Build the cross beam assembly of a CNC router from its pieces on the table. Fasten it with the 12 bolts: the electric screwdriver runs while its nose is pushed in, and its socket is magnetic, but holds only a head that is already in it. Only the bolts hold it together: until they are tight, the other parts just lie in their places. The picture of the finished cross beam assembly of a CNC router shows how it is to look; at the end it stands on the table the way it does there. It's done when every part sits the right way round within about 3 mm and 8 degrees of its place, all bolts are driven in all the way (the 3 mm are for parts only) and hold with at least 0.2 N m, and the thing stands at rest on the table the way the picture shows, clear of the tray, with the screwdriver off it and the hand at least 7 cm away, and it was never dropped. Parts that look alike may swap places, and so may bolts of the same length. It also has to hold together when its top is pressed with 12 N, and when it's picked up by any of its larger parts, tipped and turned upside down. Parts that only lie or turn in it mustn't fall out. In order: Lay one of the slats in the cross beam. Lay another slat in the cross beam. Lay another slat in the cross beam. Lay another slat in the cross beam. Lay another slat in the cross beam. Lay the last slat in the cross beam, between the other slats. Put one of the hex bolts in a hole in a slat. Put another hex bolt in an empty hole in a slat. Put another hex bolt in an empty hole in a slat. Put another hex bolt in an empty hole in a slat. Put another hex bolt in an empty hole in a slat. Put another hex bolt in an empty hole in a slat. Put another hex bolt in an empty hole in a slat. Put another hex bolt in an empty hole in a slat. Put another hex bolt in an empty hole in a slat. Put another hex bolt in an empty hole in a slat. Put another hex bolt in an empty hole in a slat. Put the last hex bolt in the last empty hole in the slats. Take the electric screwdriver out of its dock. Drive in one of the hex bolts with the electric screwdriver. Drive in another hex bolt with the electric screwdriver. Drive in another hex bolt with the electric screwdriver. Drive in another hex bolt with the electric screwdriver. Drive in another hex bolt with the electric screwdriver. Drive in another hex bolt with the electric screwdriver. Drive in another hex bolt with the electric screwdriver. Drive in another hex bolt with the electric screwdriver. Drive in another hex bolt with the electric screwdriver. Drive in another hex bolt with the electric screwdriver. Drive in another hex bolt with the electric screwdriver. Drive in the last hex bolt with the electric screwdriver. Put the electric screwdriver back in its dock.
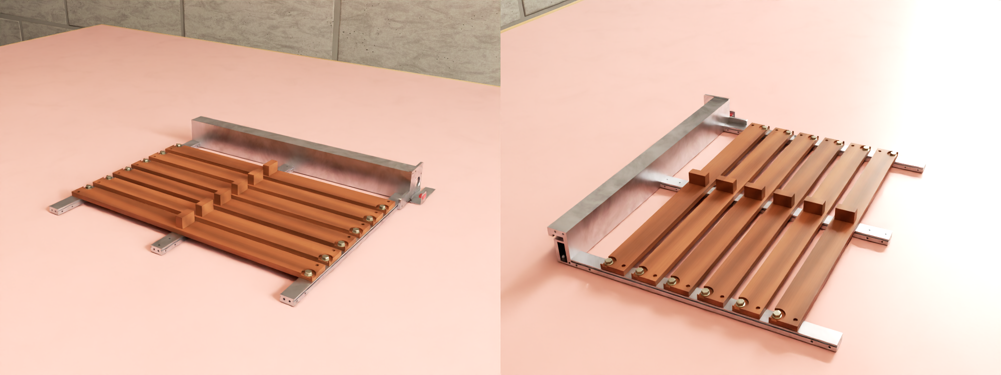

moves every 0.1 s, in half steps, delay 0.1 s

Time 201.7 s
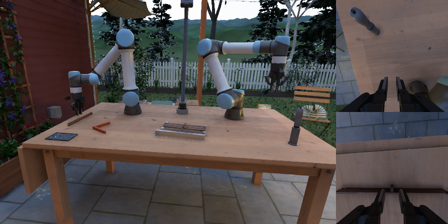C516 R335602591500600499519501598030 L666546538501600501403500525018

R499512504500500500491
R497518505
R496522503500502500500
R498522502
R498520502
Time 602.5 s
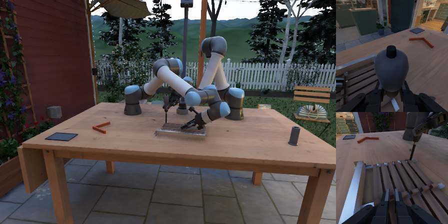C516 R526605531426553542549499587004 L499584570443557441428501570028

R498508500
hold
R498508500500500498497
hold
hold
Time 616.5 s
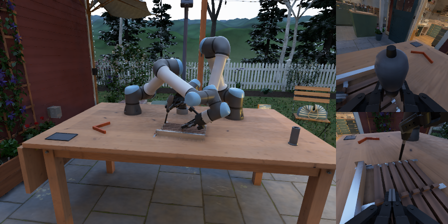C516 R526605531426553542549500587000 L503579554432547444430482569028

R500508502500500498507
R500508502500500498497
hold
R500508502500500498507
R500508502500500498497
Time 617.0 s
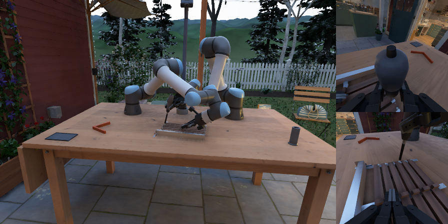C516 R526605531426553541548500587000 L503579554432547444430482569028

hold
L500502502
L498506502
L496508501
L494510501
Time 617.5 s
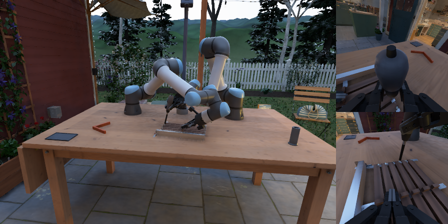C516 R526605531426553541548500588000 L502580554432547444430482569028

L496508501
L498506500
L500504500
L502504500
hold
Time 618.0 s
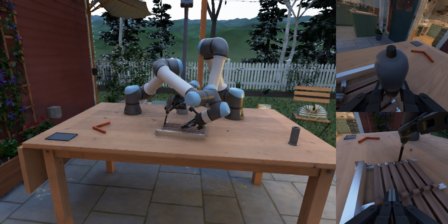C516 R526605531426553541548500588000 L502582554432546443430482569028

L500502500500500498500
L496502501499500494500
L493498503498500490500
L491498506498500488500
L489500506498500488500
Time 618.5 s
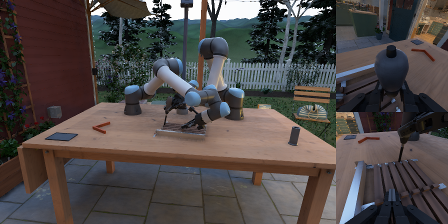C516 R526605531426553541548500588000 L501582554434549443430485569028

L489500504497500486500
L487500505497500486500
L486500503498500488500
L487500505495500487500
L489500504498500488500
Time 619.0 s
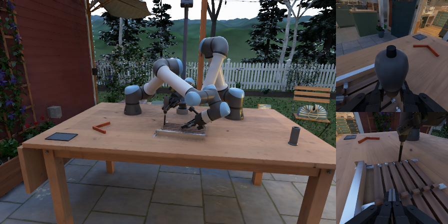C516 R526605531426553541548500588000 L497582555440554441428497570028

L491500504499500492500
hold
L498500500500500498500
hold
hold
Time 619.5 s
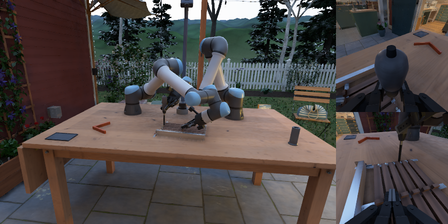C516 R526605531426553541548500588000 L495582556443556440428500569028

hold
hold
hold
hold
L500502500
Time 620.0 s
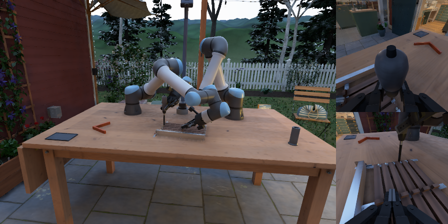C516 R526605531426553541548500588000 L495582556442556440428500569028

L500506500
hold
L500506500
L500506500
L500508500
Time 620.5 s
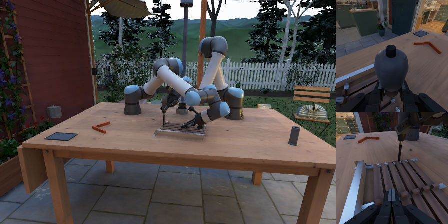C516 R526605531426553541548500588000 L495582556442556440428500569028

hold
hold
hold
L500508500
hold
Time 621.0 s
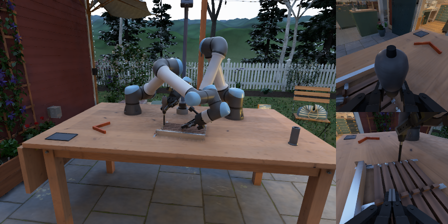C516 R526605531426553541548500588000 L495582556443556440428500569028

hold
hold
hold
L500508498
hold
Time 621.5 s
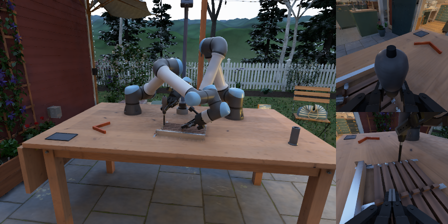C516 R526605531426553541548500588000 L495583556443556440428500569028

hold
hold
hold
hold
L500508500
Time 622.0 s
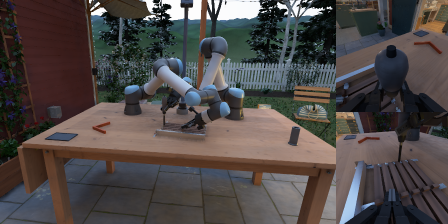C516 R526605531426553541548500588000 L495583556442556440428500569028

hold
hold
hold
hold
hold
